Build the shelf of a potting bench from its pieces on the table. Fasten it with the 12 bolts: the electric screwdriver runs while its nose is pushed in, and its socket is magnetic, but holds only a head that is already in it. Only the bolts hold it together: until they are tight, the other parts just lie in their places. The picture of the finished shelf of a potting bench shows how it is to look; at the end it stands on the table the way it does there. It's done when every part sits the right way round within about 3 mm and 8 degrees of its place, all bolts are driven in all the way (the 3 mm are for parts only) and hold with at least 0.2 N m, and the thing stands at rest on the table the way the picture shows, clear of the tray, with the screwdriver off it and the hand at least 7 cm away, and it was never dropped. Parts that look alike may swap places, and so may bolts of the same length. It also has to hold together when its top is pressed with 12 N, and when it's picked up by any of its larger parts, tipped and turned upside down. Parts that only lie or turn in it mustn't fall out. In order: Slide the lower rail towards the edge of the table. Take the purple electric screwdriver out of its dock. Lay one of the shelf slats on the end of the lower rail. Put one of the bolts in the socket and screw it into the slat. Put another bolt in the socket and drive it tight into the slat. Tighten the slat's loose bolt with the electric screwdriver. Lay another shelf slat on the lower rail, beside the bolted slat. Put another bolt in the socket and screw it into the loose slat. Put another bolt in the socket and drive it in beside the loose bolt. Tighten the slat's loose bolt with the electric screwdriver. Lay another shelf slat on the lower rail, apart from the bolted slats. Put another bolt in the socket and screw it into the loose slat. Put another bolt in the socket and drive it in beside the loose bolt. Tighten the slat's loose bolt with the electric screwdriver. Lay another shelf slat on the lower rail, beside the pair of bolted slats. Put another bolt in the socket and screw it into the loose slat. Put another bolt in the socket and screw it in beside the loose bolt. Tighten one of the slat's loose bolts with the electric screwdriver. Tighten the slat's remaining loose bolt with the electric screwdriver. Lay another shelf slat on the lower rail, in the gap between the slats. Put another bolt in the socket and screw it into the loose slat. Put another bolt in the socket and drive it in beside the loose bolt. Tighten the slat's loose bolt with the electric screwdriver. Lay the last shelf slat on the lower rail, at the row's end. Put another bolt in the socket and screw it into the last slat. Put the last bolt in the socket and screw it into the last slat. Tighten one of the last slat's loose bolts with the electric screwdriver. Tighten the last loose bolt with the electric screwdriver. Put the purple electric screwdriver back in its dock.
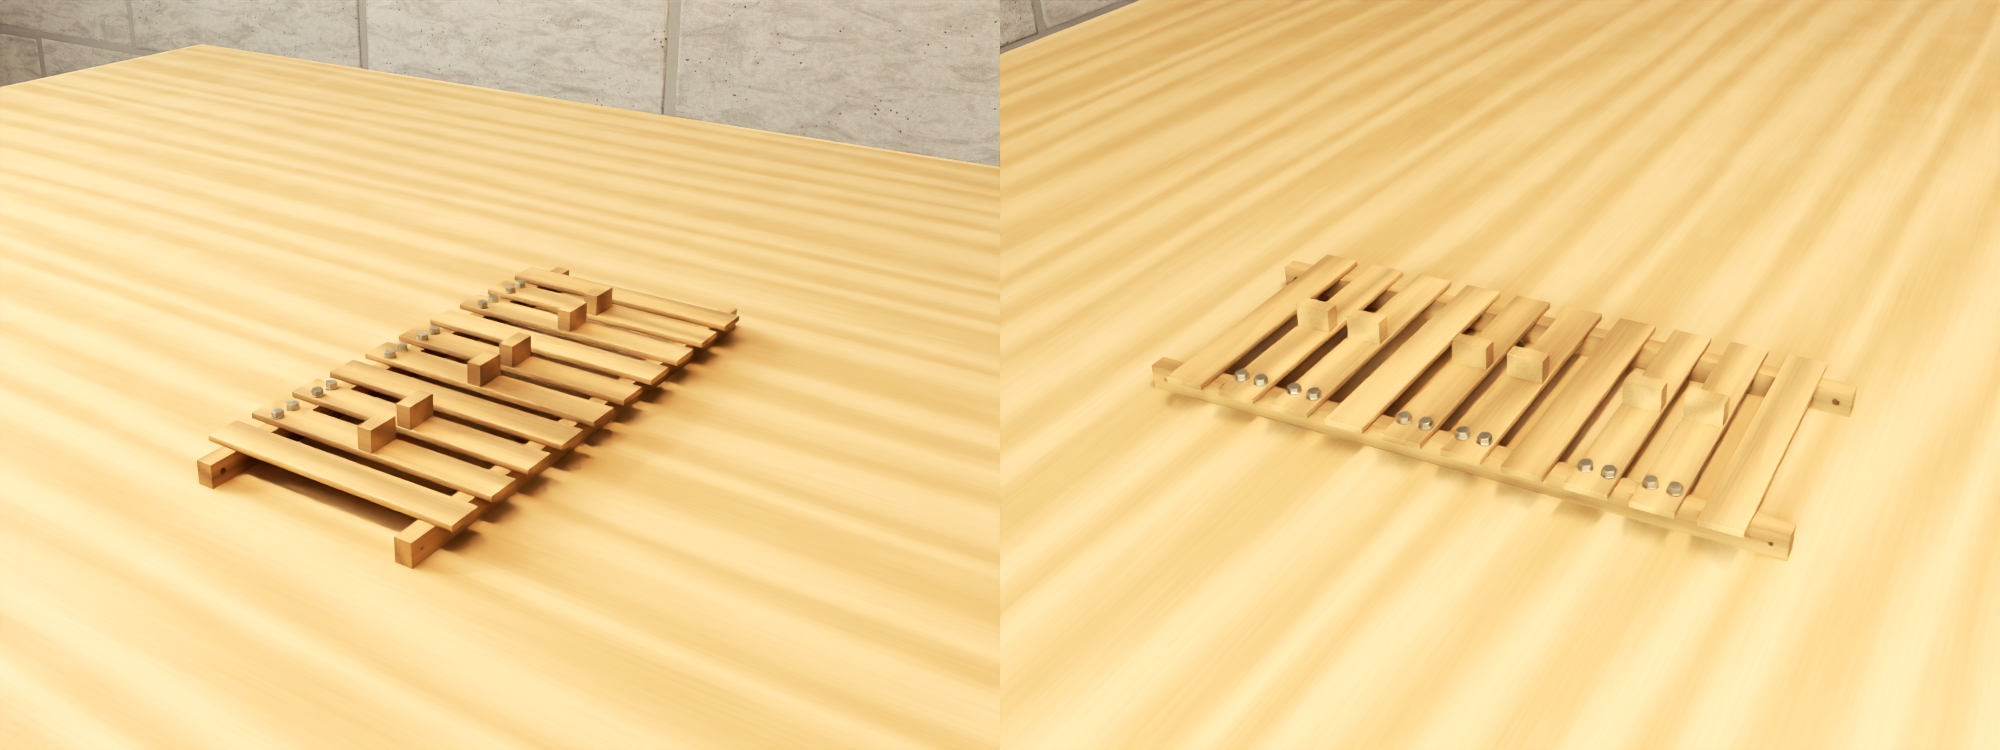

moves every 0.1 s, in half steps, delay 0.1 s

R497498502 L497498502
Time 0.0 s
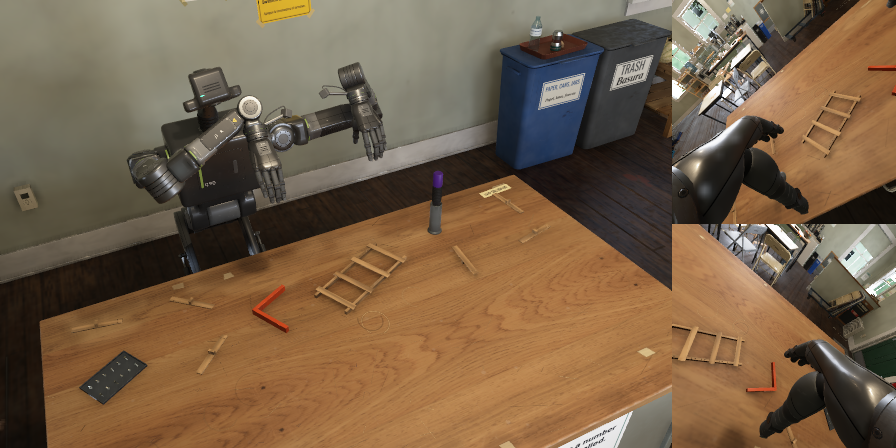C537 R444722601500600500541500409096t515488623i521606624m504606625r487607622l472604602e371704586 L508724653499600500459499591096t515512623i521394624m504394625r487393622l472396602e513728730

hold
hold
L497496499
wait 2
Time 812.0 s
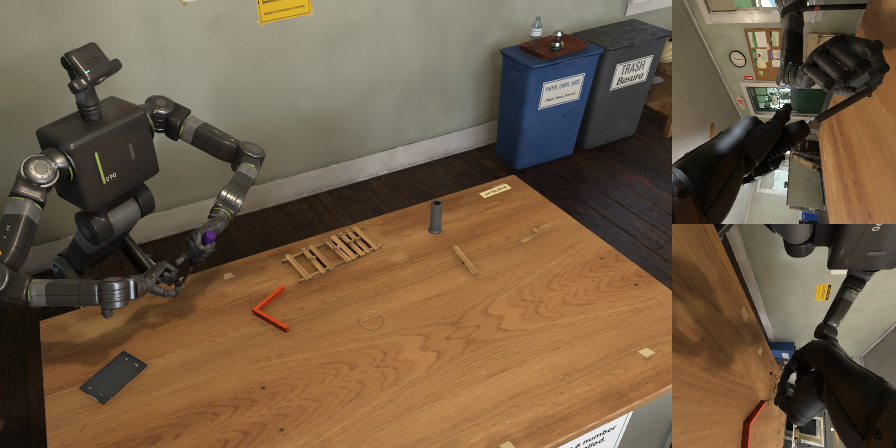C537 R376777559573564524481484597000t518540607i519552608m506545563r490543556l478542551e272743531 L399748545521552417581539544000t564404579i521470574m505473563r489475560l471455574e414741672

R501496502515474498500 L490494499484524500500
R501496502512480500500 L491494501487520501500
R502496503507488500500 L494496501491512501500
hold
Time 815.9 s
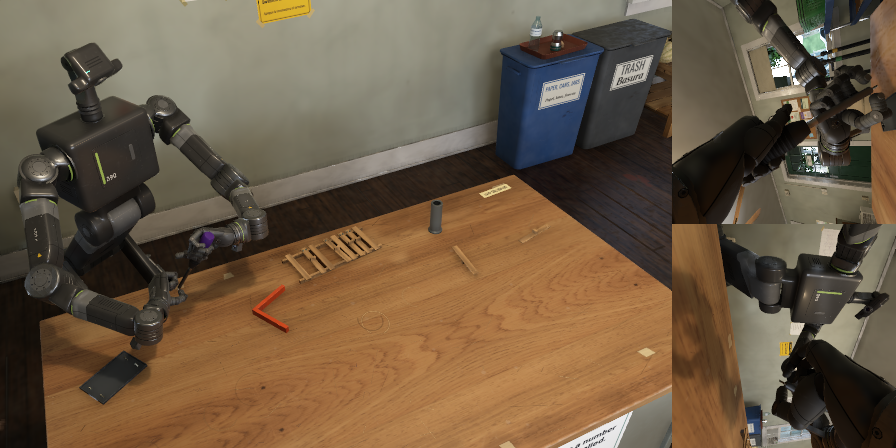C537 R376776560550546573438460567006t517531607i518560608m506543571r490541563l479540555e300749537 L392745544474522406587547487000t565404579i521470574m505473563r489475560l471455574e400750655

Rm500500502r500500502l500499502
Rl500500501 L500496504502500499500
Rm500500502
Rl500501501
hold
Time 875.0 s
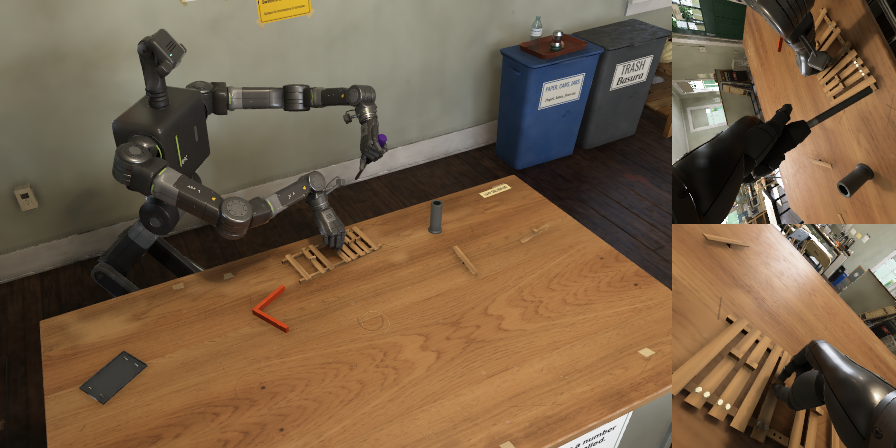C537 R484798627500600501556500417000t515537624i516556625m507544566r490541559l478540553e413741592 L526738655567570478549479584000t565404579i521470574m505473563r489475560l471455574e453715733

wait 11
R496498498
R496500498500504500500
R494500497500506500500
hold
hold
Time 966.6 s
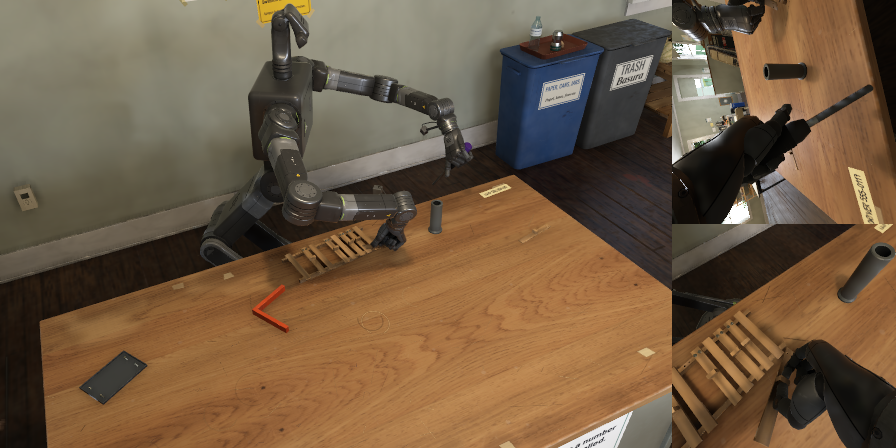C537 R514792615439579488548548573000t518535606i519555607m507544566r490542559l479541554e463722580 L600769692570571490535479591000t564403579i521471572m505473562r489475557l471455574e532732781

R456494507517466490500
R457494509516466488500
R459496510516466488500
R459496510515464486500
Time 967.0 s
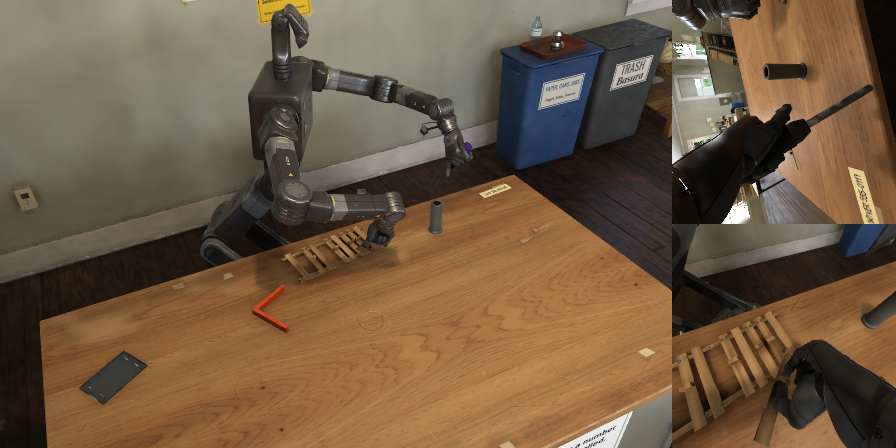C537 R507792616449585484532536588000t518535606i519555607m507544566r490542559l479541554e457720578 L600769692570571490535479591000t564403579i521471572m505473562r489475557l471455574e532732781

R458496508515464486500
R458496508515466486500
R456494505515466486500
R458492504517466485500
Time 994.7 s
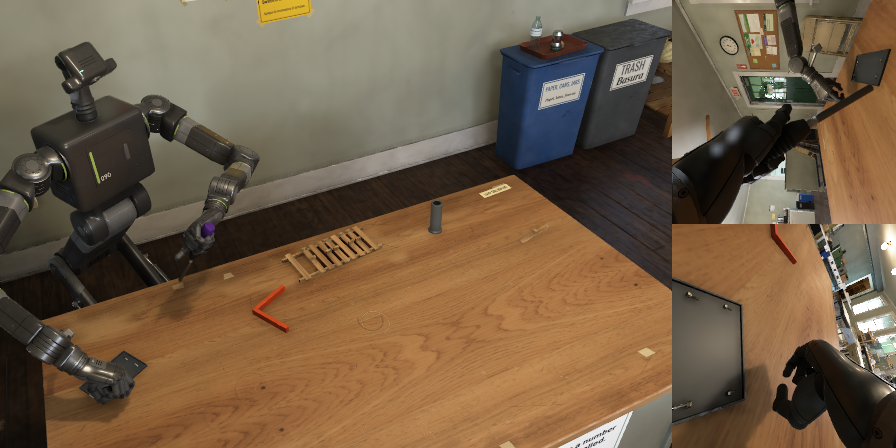C537 R347797480509595469596500529003t518534607i518560608m506543574r490540566l479539559e259728528 L402741544532555423576534555000t564403579i521471572m505473562r489475557l471455574e410741668

R502468531505462509500
R503474533507460508500
R500474532507460508500
R500478532507460508500
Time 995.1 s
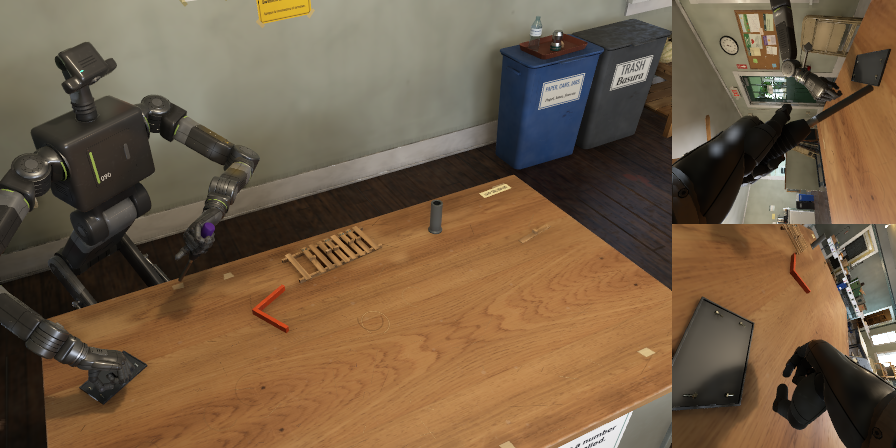C537 R348791486512596474585504553003t518534607i518560608m506543574r490540566l479539559e262726527 L402741544532555423576534555000t564403579i521471572m505473562r489475557l471455574e410741668

R500482532507460508500
R500488532507460508500
R502488531506460506500
R502490531504460507500
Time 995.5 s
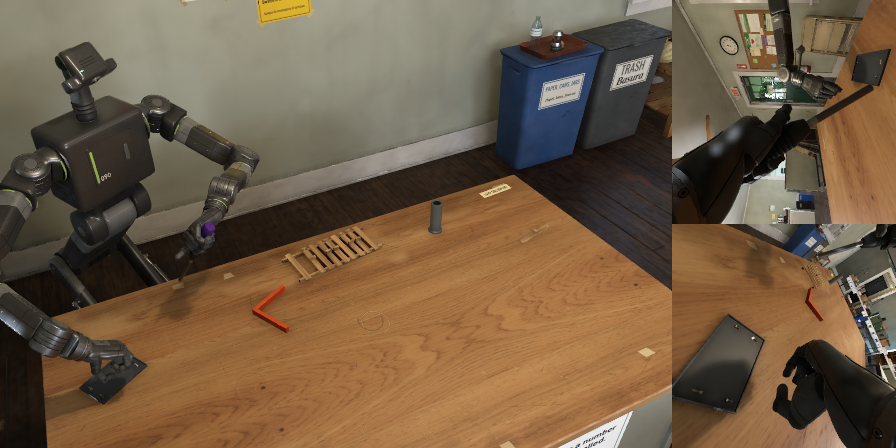C537 R348788492513597482567504574003t518534607i518560608m506543574r490540566l479539559e267726526 L402741544532555423576534555000t564403579i521471572m505473562r489475557l471455574e410741668

R503492533505460509500
R503496533505460509500
R503498533507460508500e546498499
R503502533505460509500
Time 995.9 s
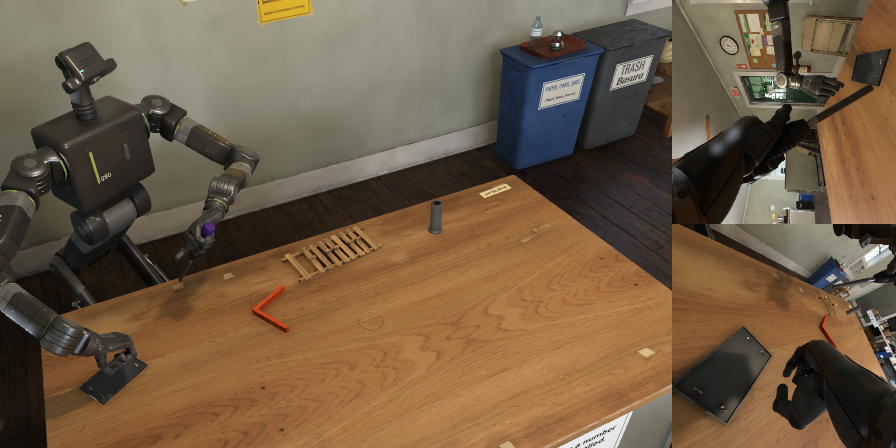C537 R349787498513599489544504590003t518534607i518560608m506543574r490540566l479539559e274727526 L402741544532555423576534555000t564403579i521471572m505473562r489475557l471455574e410741668

R503504533505460509500
R500506532505460509500
R499508535507462508500
R499510535506462506500
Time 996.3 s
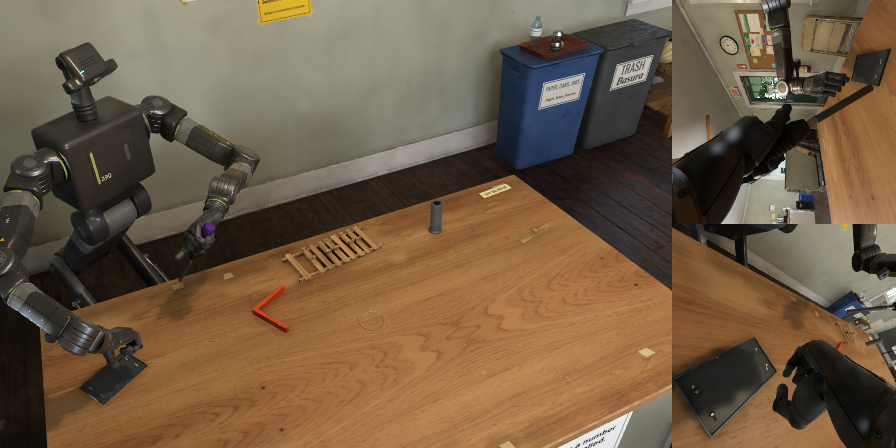C537 R349789504510599496518502598003t518534607i518560608m506543574r490540566l479539559e283727526 L402741544532555423576534555000t564403579i521471572m505473562r489475557l471455574e410741668

R501512534504460507500
R503516533505460509500
R504520535505460509500
R504524535505460509500
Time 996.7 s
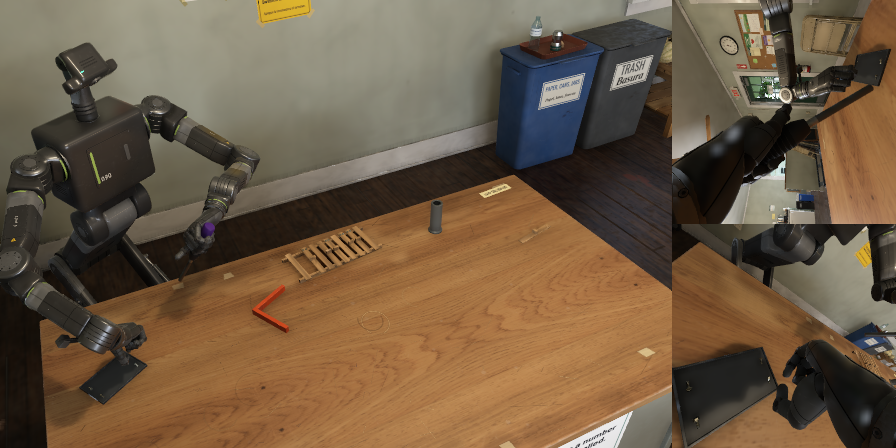C537 R349792511505600502491499600003t518534607i518560608m506543574r490540566l479539559e291729528 L402741544532555423576534555000t564403579i521471572m505473562r489475557l471455574e410741668

R503526533504462507500
R502528531506462506500
R502528531506464506500
R503522526503472505500e540506516
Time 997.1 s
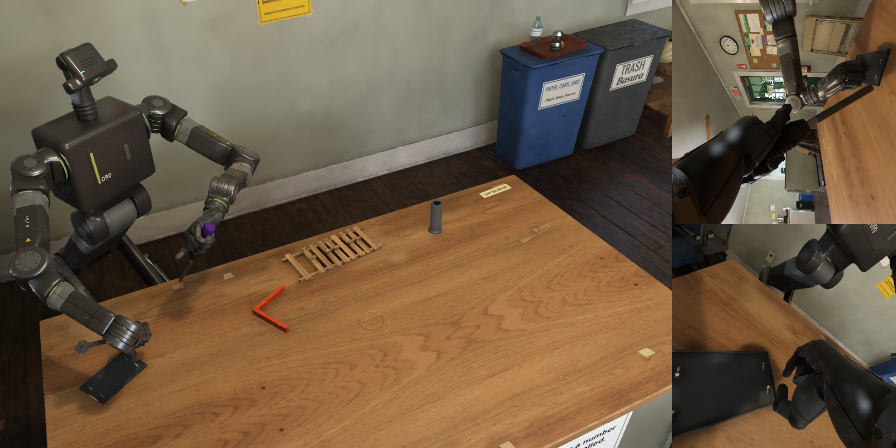C537 R350797517500600506465494594003t518534607i518560608m506543574r490540566l479539559e299732531 L402741544532555423576534555000t564403579i521471572m505473562r489475557l471455574e410741668

R501512518502482503500
R501502509
hold
R499498503498500501500
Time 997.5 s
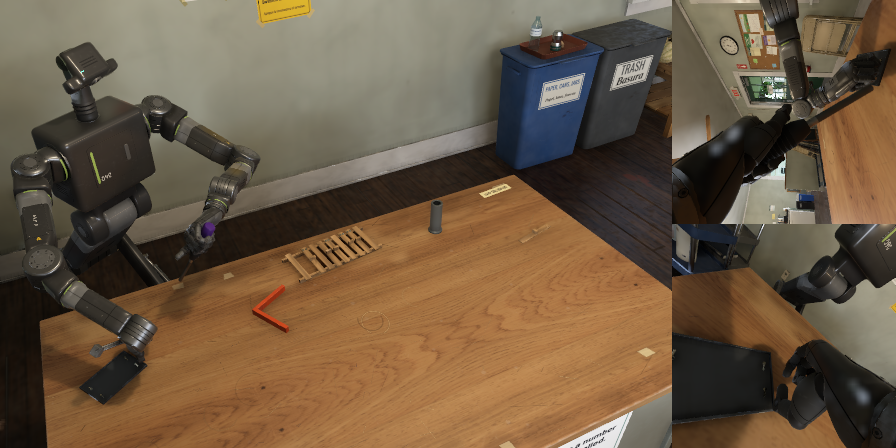C537 R350801521496600508452491587003t518534607i518560608m506543574r490540566l479539559e304732533 L402741544532555423576534555000t564403579i521471572m505473562r489475557l471455574e410741668

hold
hold
R499496503500500500500
hold
hold
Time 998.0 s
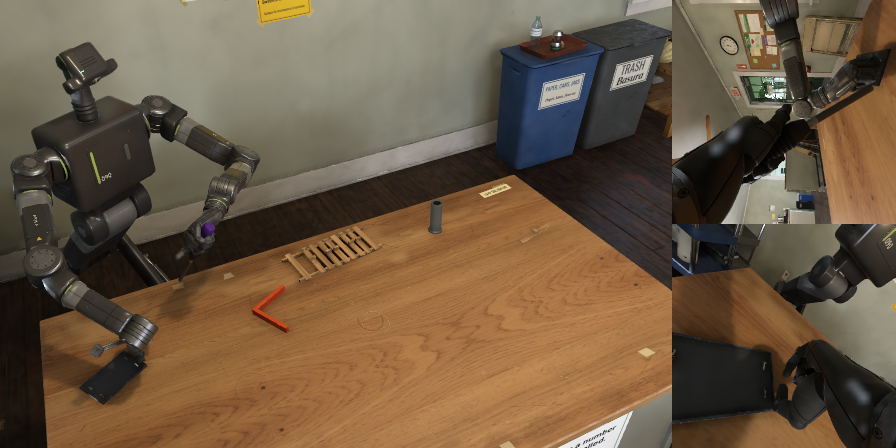C537 R350801521496600508452491587003t518534607i518560608m506543574r490540566l479539559e304733533 L402741544532555423576534555000t564403579i521471572m505473562r489475557l471455574e410741668

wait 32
R498500501
R496504493
R492512486
R492516479
R492518479
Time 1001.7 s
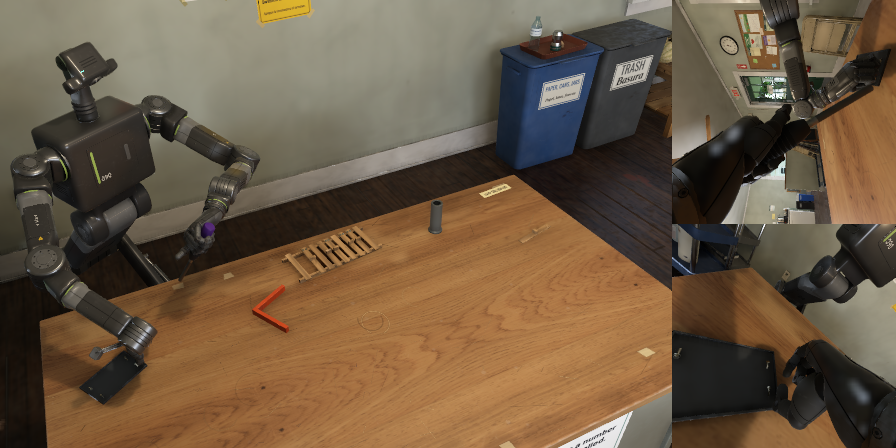C537 R350802519496600508452491587003t518534607i518560608m506543574r490540566l479539559e306733534 L402741544532555423576534555000t564403579i521471572m505473562r489475557l471455574e410741668

R494514485
R494512494
R496510500
R497510502
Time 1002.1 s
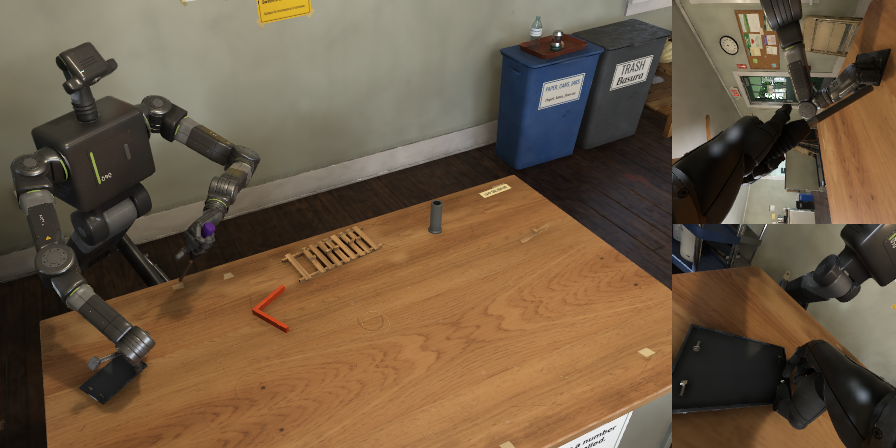C537 R349806515496600508452491587003t517534606i518560608m506543574r490540566l479539559e310734537 L402741544532555423576534555000t564403579i521471572m505473562r489475557l471455574e410741668

hold
R496508505i500498500
Rt500502502i500495500
hold
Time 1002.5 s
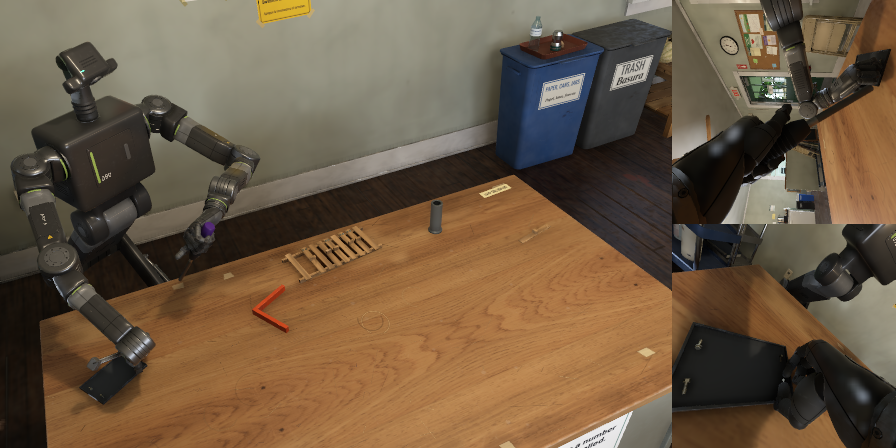C537 R349806515496600507452492587001t517536604i518560608m506543574r490540566l479539559e311734537 L402741544532555423576534555000t564403579i521471572m505473562r489475557l471455574e410741668

Rt500502502i500495500
Ri500500499
hold
Rt501496502i501498499
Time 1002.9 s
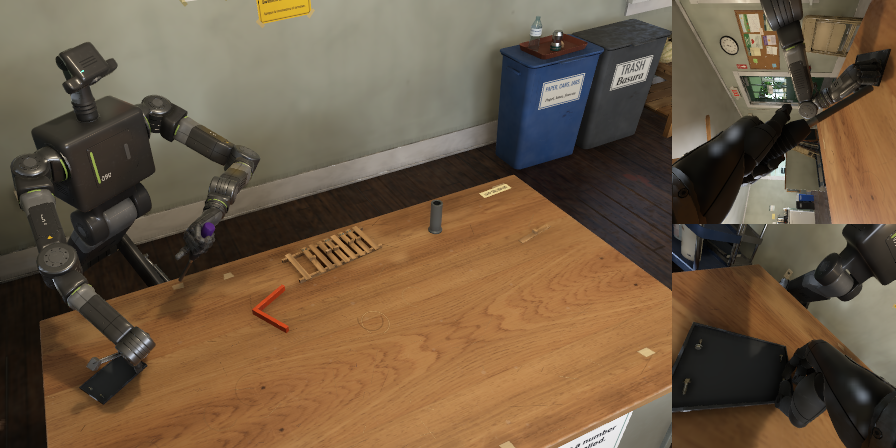C537 R349806515496600507452492587000t517539604i518557608m506543574r490540566l479539559e311735537 L402741544532555423576534555000t564403579i521471572m505473562r489475557l471455574e410741668

Rt502502500i502491496m500500498r500500499l500500499
R496504505t502508496i503485492m500500497r500500497l500500497
R498498504t503512495i503484490m500500497l501500497
R498488504m500500497r500500497
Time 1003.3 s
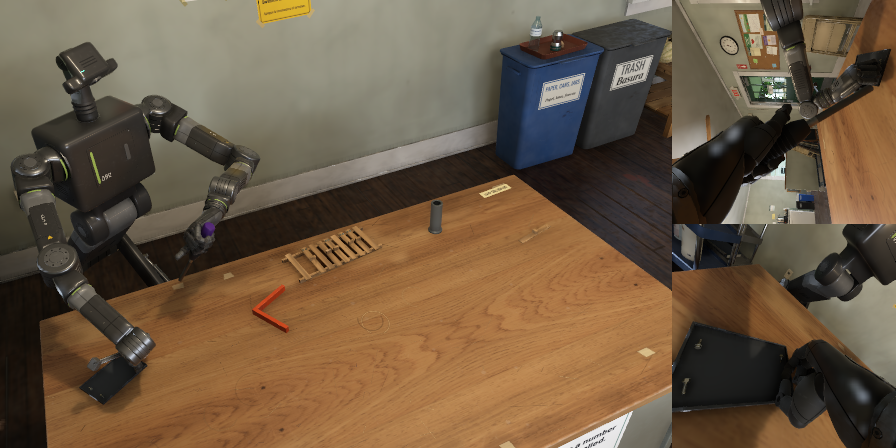C537 R349807515496600507452492587000t517540602i519554607m506543572r490540564l479539558e311735537 L402741544532555423576534555000t564403579i521471572m505473562r489475557l471455574e410741668

R498478504t502512495i503485490m500500497r500500497l501501497
R498470504m500500497
R499470505i504484489m500500497r500500497
R497474506t502512494m500500497r500501497l500500498
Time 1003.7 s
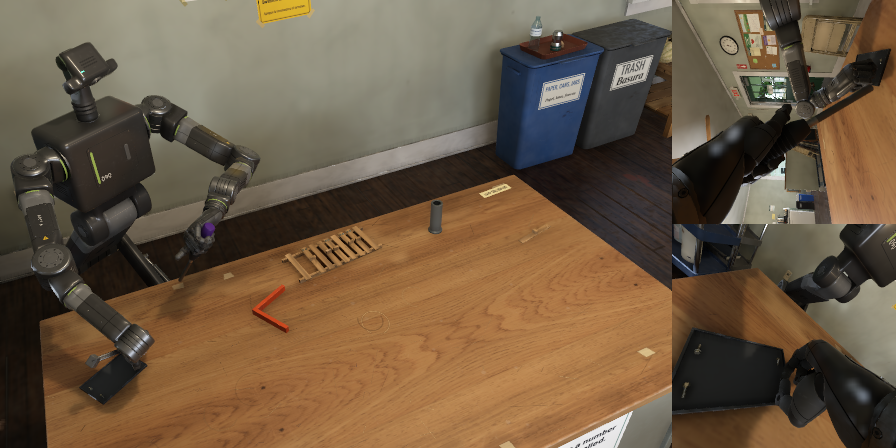C537 R349803515496600508452491587000t518541603i519554608m506544568r490540561l479540554e309733536 L402741544532555423576534555000t564403579i521471572m505473562r489475557l471455574e410741668

R499482505m500500497l500500498
R498490504i504484488m500500497r500501498
Rr499501498l500501499
Rm500501498l500501499
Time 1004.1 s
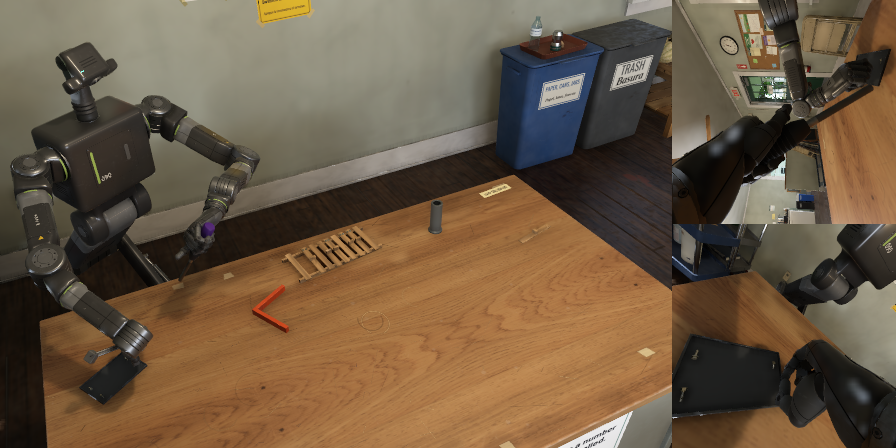C537 R348800516496600508452491587000t518541603i519553609m506544565r490541558l479540552e306732534 L402741544532555423576534555000t564403579i521471572m505473562r489475557l471455574e410741668

hold
Rm500501499r500501499l500501499
hold
Rr500501499
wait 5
Rt502512494
hold
hold
hold
Ri504484487
hold
R499494503
R499480503
R502466508500500496500
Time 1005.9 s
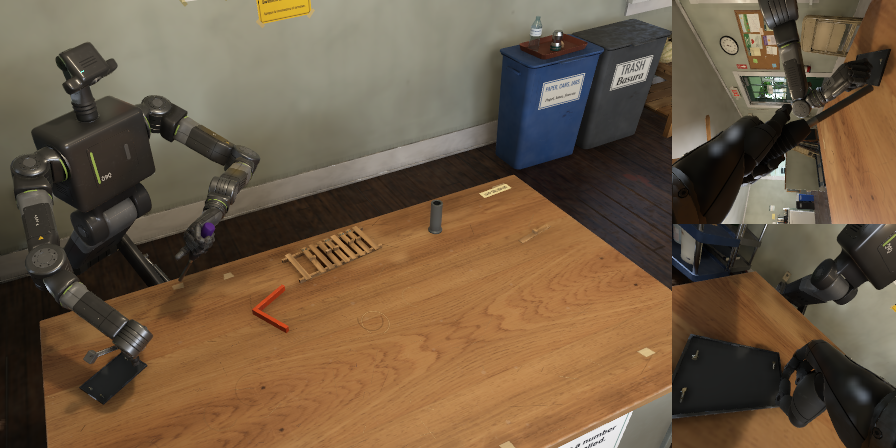C537 R348800516496600508452491587000t517541603i519553609m506545563r490543556l478542551e306732534 L402741544532555423576534555000t564403579i521471572m505473562r489475557l471455574e410741668

R511460523500504484500
R519464540501508474500e433486472
R522470554502510467500
R523474560503512461500t501512494
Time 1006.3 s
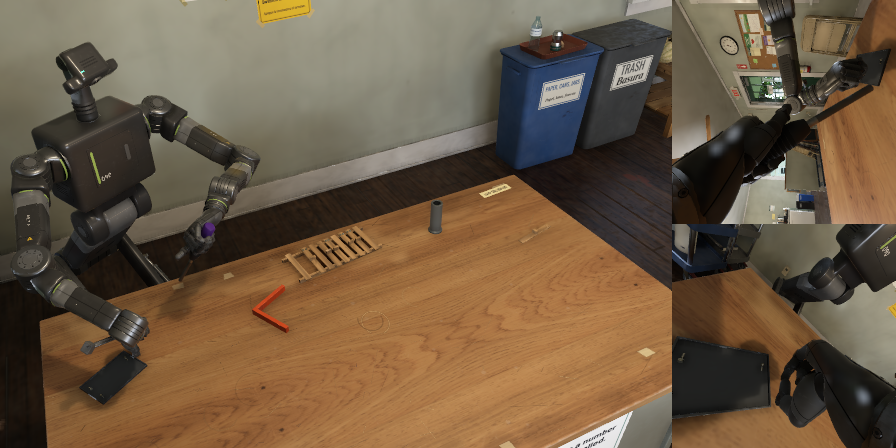C537 R351794519505600508453495588000t518541603i519553609m506545563r490543556l478542551e298730530 L402741544532555423576534555000t564403579i521471572m505473562r489475557l471455574e410741668

R527472563505516460500
R529468562507518461500
R529470562508518463500
R526474561511518463500
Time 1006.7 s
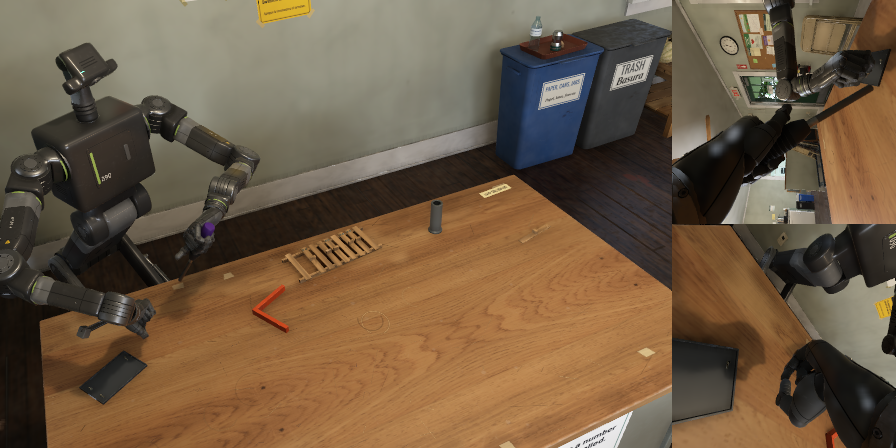C537 R357789531530595508462504592000t517541603i519553609m506545563r490543556l478542551e283730527 L402741544532555423576534555000t564403579i521471572m505473562r489475557l471455574e410741668

R528476560512520465500
R530476559514522464500e451508503
R532476560515522466500
R532476560516522468500
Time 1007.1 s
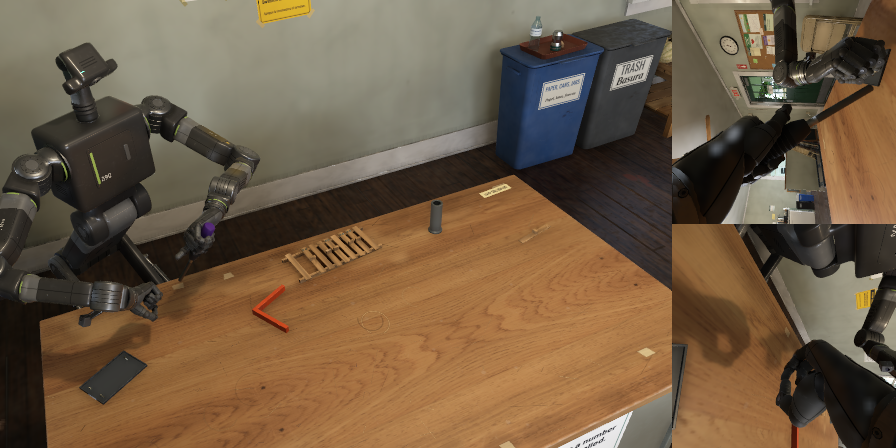C537 R363784542553585509476505597000t517541603i519553609m506545563r490543556l478542551e272732527 L402741544532555423576534555000t564403579i521471572m505473562r489475557l471455574e410741668

R535474561519520468500
R530476556518520471500 L498498504
R522480545516516479500 L493506504
R512486532513512486500 L486516504
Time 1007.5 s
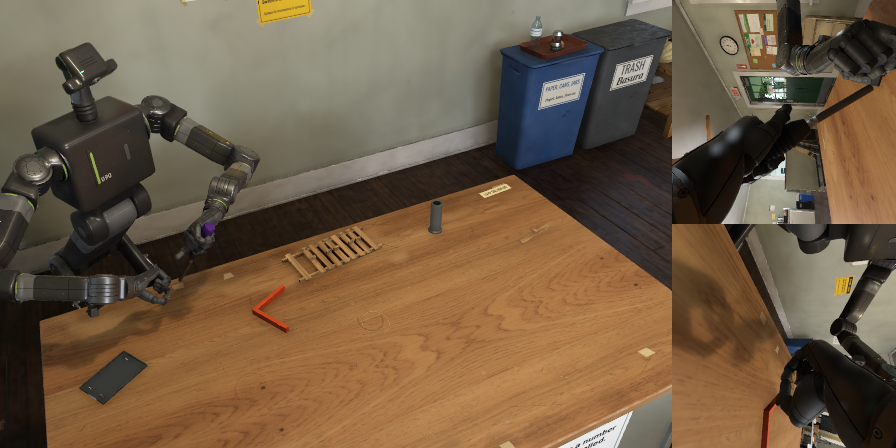C537 R370779553570571509490497599000t517541603i519553609m506545563r490543556l478542551e266735529 L402741544532555423576534555000t564403579i521471572m505473562r489475557l471455574e410741668

R506490518 L482520506501498502500
L483518507
R500498504499500498500 L490510506
R499498503
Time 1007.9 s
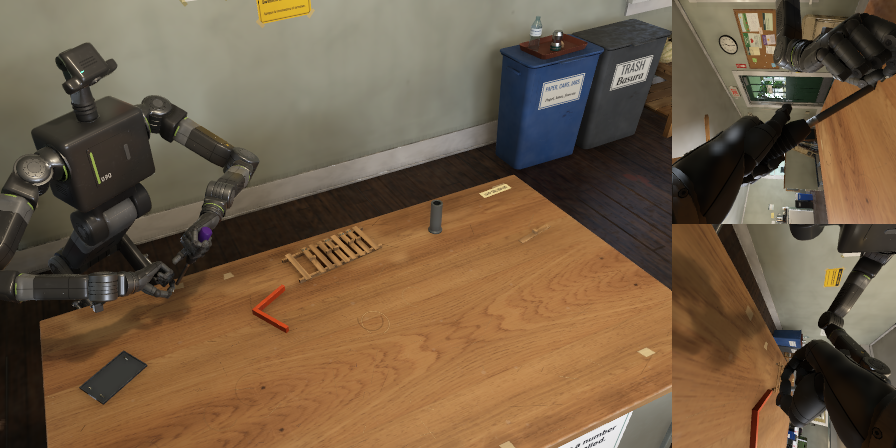C537 R372777557574566509495492600000t517541603i519553609m506545563r490543556l478542551e264737530 L399745544532555423575534556000t564403579i521471572m505473562r489475557l471455574e409744669

hold
hold
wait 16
L497498506
L493502508
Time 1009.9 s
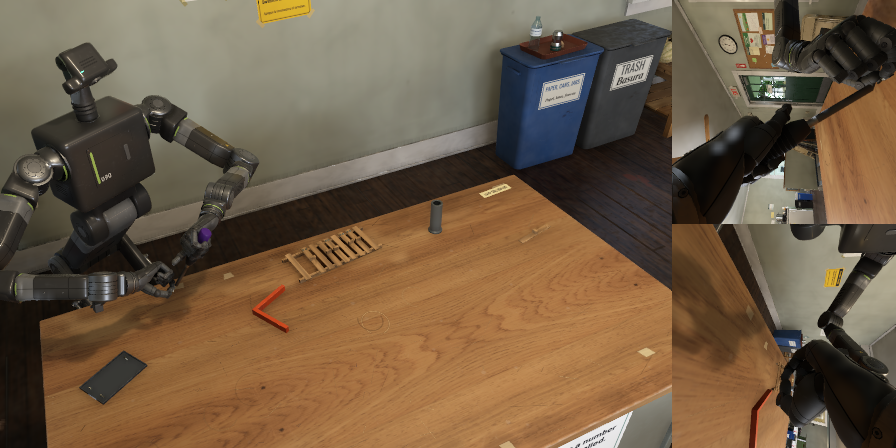C537 R372777557575566509495492600000t517541603i519553609m506545563r490543556l478542551e263737530 L399746544532555423575534556000t564403579i521471572m505473562r489475557l471455574e409744669

L490506510
L489506509
L491504505
L495502503
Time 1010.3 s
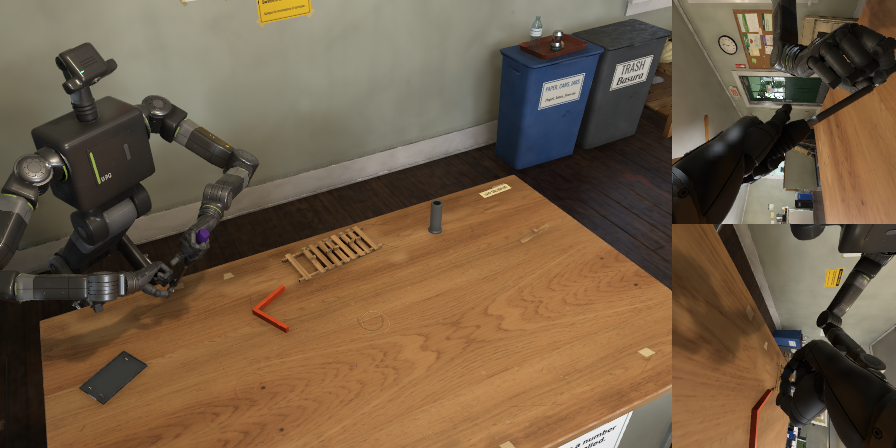C537 R372777557575566509495492600000t517541603i519553609m506545563r490543556l478542551e263737530 L397747546532555423575534556000t564403579i521471572m505473562r489475557l471455574e408745670

L495500503
hold
hold
hold
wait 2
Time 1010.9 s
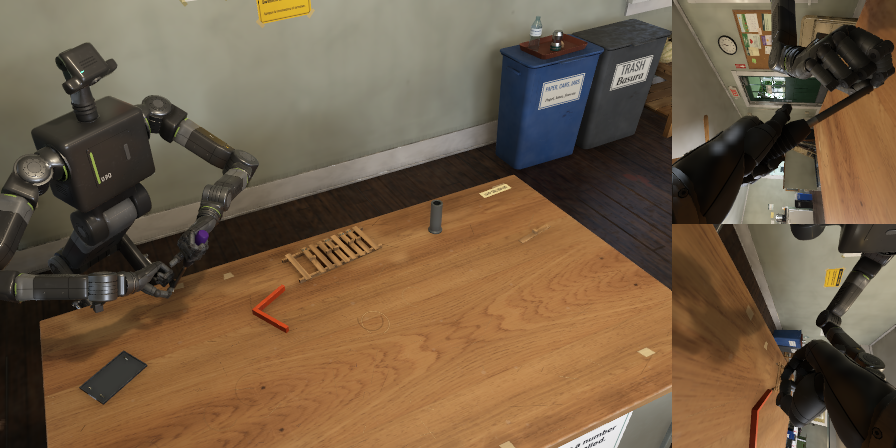C537 R372777557575566509495492600000t517541603i519553609m506545563r490543556l478542551e263737530 L396748546532555423575534556000t564403579i521471572m505473562r489475557l471455574e408746670

hold
L500498504
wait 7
L498496504
hold
L498498504
Ri504483486
hold
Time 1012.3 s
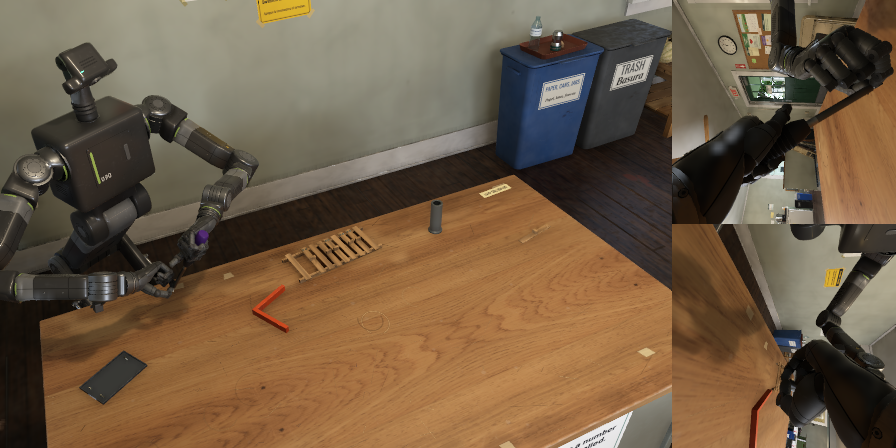C537 R372777557575566509495492600000t517541603i519553609m506545563r490543556l478542551e263737530 L396748546532556423575534556000t564403579i521471572m505473562r489475557l471455574e408746670

hold
hold
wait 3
L498498504
L497498502
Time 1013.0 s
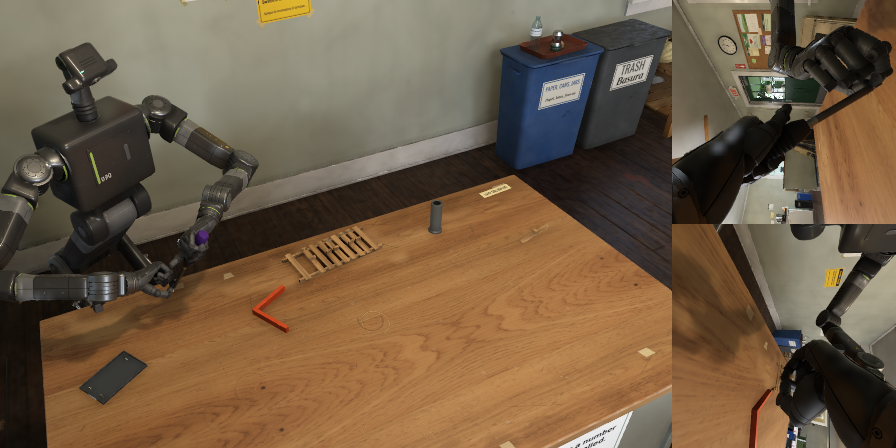C537 R372777557575566509495492600000t517541603i519553609m506545563r490543556l478542551e263737530 L396748546532555423575534556000t564403579i521471572m505473562r489475557l471455574e408746670

Le503494501
hold
hold
hold
